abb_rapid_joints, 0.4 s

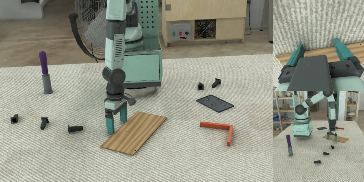R joints 2 55 -7 122 56 7 57, 373 -85 17, 0 0 -100, -87 49 0, 94. Camera 1819 -7 840, -91 0 -42, 3 100 -4
MoveAbsJ [2.1,55.0,-6.8,121.6,55.7,6.5,57.1], vmax, fine, tool0;
g_MoveTo 94.0;

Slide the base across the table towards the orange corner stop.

MoveAbsJ [-0.2,55.2,-7.8,120.7,55.4,8.0,57.9], vmax, fine, tool0;
